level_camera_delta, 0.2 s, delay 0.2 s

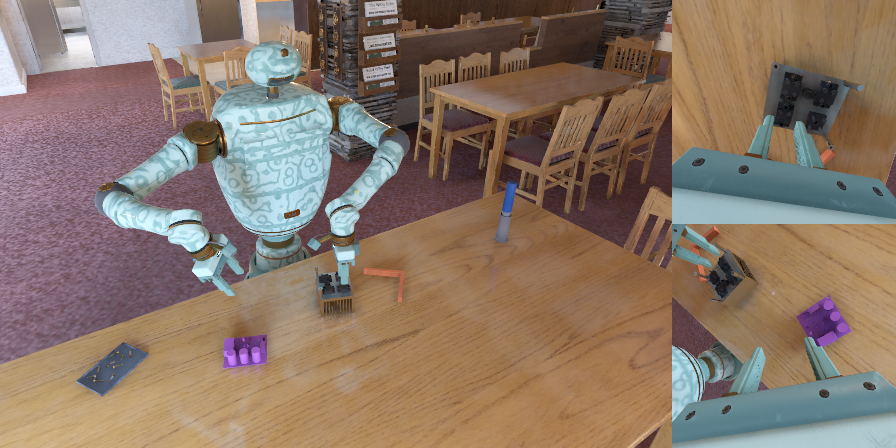R -272 725 925, 37 91 21, -19 30 -94, 56. L 6 816 1055, 0 100 0, -16 0 99, 29. Base. Camera 930, -1 52 85, 100 2 0

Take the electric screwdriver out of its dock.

R500500500 L535462522498489500500 B500500500
